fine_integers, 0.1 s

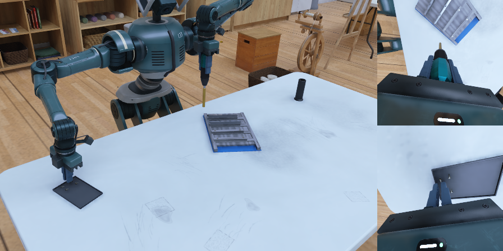R 348 -594 791, -13 -3 -99, 95 27 -14, 7. L 382 -12 1078, 1 0 -100, 99 -11 1, 34. Base. Camera 1356 -873 1575, -67 54 -50, 62 79 3
34840,-59360,79077,-18401,-24366,1635,722,38246,-1208,107780,23391,20874,136,3356,0,0,0

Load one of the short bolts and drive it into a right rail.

34925,-59328,78950,-18434,-24384,1643,861,38210,-1210,107922,23392,20900,163,32,-6,5,0
